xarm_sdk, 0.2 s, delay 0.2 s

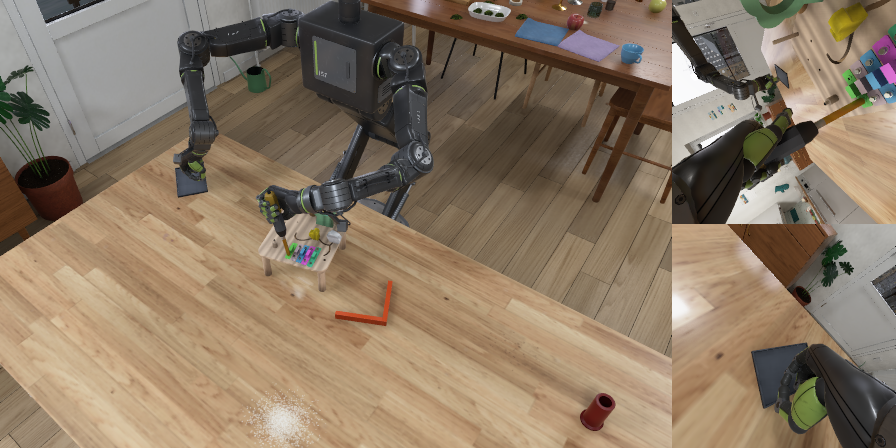R 513 -246 796, -7 16 -99, 9 -98 -16, 0, tips 17 39 106, 19 52 108, 7 44 69, -10 41 62, -22 40 56. L 670 194 988, 82 -42 -39, 52 84 18, 0, tips 65 -96 79, 21 -30 72, 5 -28 61, -11 -27 55, -27 -34 64. Base. Camera 1252 896 1890, -55 -43 -71, -60 80 -2
right.set_servo_cartesian([512.6, -245.6, 796.3, -170.7, 3.2, 5.8])
right.set_gripper_position(0)
right.move_thumb(17.5, 39.3, 106.3)
right.move_index(19.1, 52.3, 107.8)
right.move_middle(6.6, 43.7, 68.8)
right.move_ring(-9.8, 41.2, 61.7)
right.move_little(-21.6, 39.8, 55.9)
left.set_servo_cartesian([669.8, 194.0, 988.1, 155.3, 64.5, 125.8])
left.set_gripper_position(0)
left.move_thumb(65.1, -95.6, 79.1)
left.move_index(20.7, -30.4, 72.4)
left.move_middle(5.2, -28.1, 60.9)
left.move_ring(-11.5, -27.1, 54.9)
left.move_little(-27.1, -34.2, 63.5)
base.move(0.0, 0.0, 0.0)

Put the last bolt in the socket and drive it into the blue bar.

right.set_servo_cartesian([508.0, -234.6, 813.7, -159.5, 10.1, -4.9])
right.move_thumb(17.6, 41.2, 105.5)
right.move_index(19.4, 50.1, 105.8)
right.move_middle(6.6, 43.7, 68.1)
right.move_ring(-9.8, 41.2, 61.9)
right.move_little(-20.8, 39.5, 55.6)
left.set_servo_cartesian([678.1, 166.5, 976.7, 148.2, 50.2, 120.1])
left.move_thumb(63.5, -96.0, 79.5)
left.move_index(20.9, -30.2, 68.1)
left.move_middle(5.2, -29.6, 59.6)
left.move_ring(-11.8, -28.5, 52.2)
left.move_little(-27.2, -34.5, 62.2)
base.move(-0.1, 0.0, 0.0)
